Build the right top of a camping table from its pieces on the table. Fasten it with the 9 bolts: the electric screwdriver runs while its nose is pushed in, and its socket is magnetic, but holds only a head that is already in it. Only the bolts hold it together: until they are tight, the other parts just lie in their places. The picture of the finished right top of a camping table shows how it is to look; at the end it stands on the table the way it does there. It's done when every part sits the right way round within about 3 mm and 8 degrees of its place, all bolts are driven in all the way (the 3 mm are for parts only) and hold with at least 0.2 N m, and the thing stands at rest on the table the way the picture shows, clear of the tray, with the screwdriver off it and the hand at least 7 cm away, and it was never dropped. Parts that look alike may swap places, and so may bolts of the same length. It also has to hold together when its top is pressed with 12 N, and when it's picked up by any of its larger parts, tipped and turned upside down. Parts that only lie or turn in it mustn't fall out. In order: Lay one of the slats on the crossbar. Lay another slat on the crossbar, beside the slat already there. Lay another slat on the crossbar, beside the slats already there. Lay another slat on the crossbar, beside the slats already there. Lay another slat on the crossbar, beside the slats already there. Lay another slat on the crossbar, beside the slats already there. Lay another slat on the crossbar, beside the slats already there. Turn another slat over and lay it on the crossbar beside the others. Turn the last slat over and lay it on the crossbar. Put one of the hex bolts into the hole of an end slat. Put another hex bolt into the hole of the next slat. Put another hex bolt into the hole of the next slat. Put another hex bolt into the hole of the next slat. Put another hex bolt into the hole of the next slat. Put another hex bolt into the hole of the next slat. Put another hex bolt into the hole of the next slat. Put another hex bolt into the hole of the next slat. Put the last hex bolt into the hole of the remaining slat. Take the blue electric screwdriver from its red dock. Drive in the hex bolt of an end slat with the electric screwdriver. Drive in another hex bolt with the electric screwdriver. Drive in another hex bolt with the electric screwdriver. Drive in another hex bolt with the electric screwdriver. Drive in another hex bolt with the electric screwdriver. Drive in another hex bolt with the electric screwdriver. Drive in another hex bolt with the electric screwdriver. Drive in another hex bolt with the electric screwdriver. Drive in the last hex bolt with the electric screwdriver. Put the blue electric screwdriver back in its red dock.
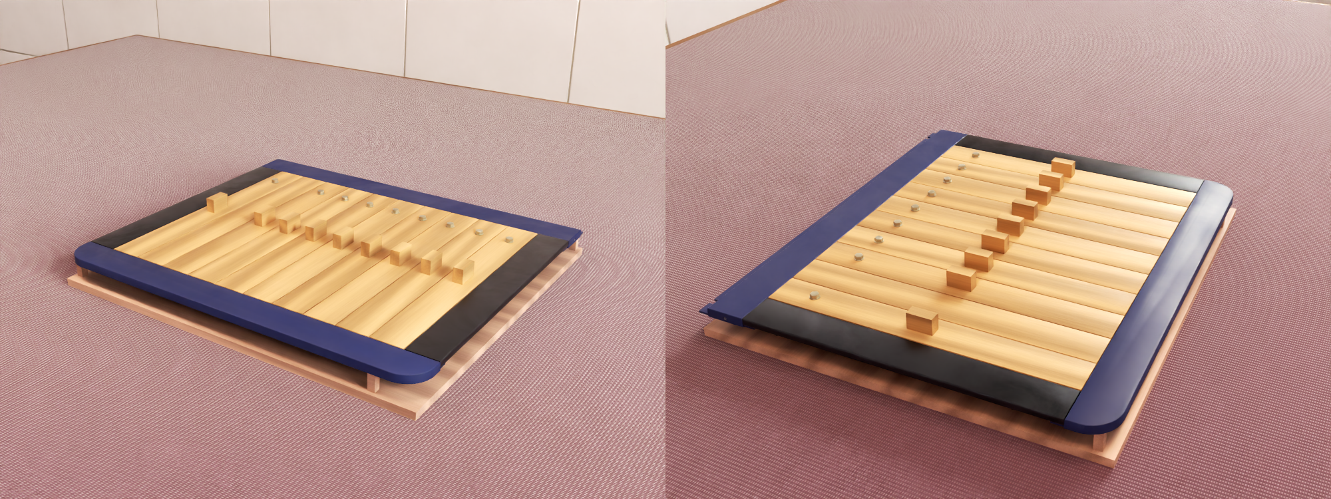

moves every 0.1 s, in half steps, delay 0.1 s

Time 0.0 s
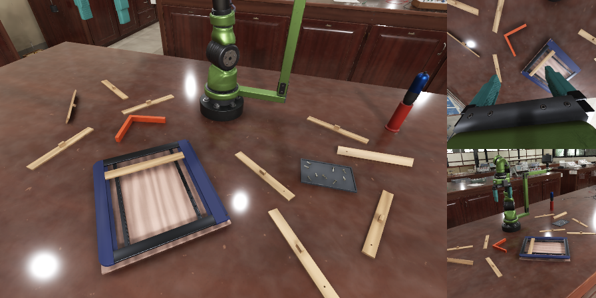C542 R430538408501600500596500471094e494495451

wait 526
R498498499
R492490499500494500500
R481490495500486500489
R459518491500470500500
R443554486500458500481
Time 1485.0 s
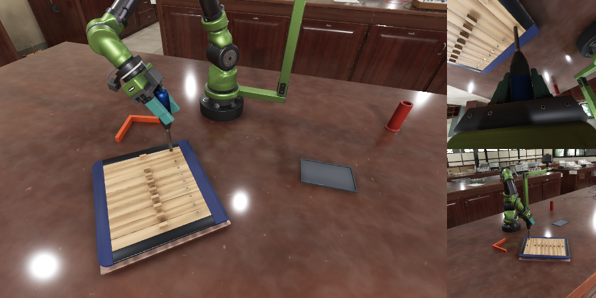C542 R468588383557582492516499599040e478500438

hold
R500508500
hold
hold
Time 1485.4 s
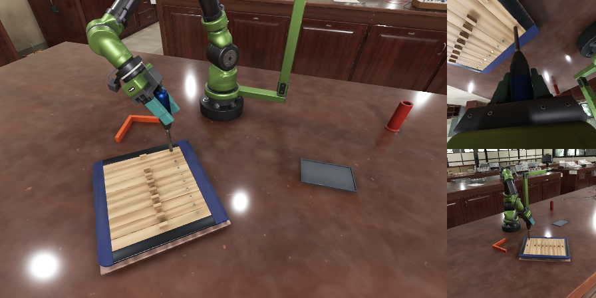C542 R468589383557581492516499599040e478500438

hold
R499508502
hold
hold
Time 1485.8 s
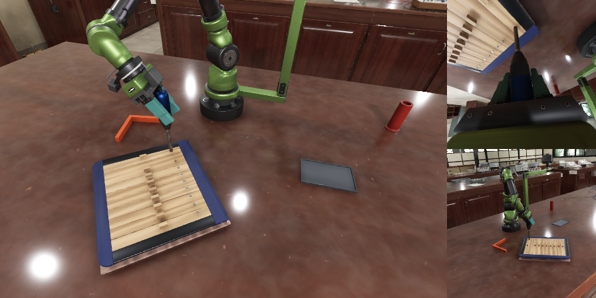C542 R468589383557581492516499599040e478500438

R500508500
hold
R500508500499502502500
hold
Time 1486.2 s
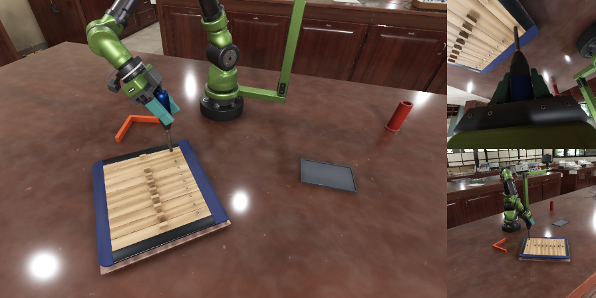C542 R468589383558581492515499599040e477501438

hold
hold
hold
hold
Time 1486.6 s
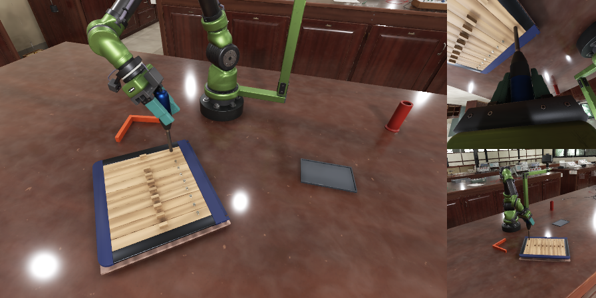C542 R468589383557581492516499599040e478500438

hold
hold
hold
hold
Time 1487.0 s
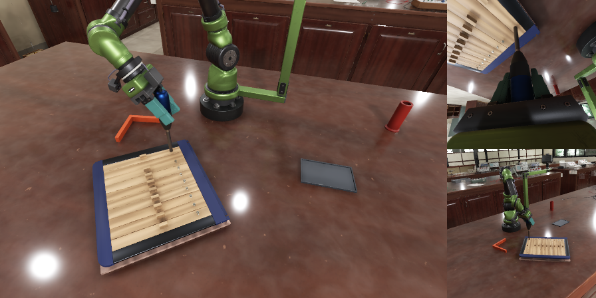C542 R468589383557581492516499599040e478500438

hold
R500504500
R499500502499498502500
R499496502499496502500
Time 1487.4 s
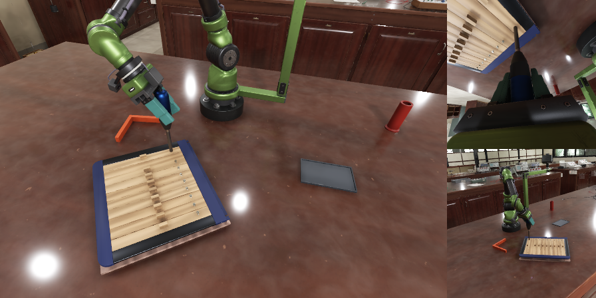C542 R468589383557581492516499599040e478500438

R501496503500494500500
R499490502500494500500
R500480500
R500480500
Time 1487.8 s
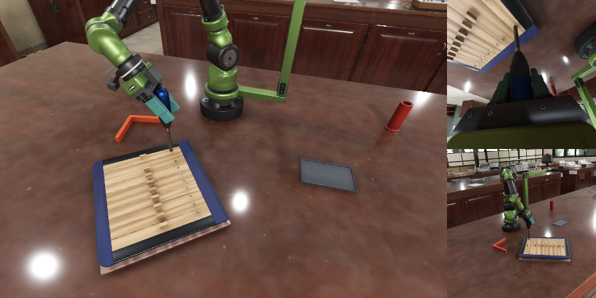C542 R468587383558581493512500599040e478500438

R500490500
hold
hold
hold
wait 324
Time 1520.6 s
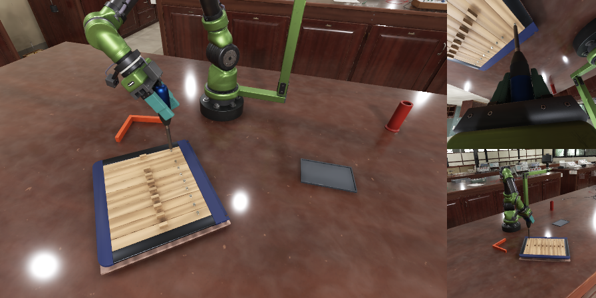C542 R468585383558582494512499599040e479500439

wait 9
R505498487
R512498473
R516498461
R518498458
R514500461
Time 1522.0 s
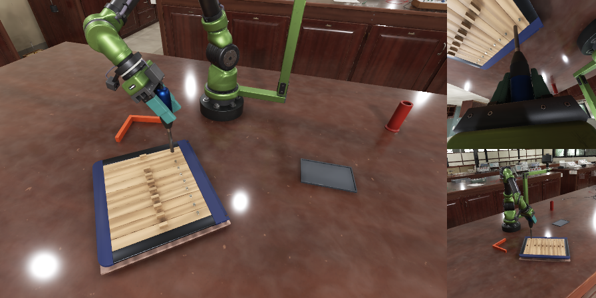C542 R470585378558582494512499599040e478501437

R512502468e501506481
R507504481
R503504492
R500506500
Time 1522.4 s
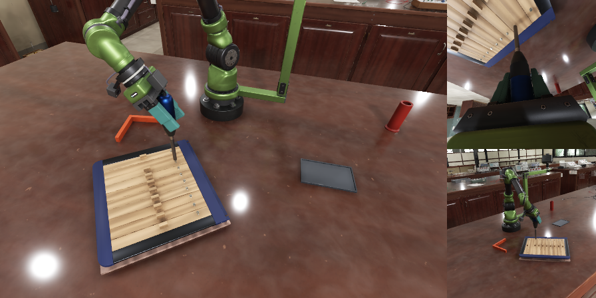C542 R473586372558582494512499599040e477502433

R500506500
R500508500
R499512502
hold
